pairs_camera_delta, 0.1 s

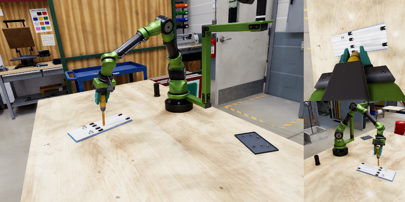R -250 -3 1027, -28 78 56, 78 -15 60, 33. Camera 473, -8 -94 -33

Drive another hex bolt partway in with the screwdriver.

position x=-1 y=+3 z=-12 rotation rx=+3.1 ry=+0.2 rz=-4.3 grip=-33
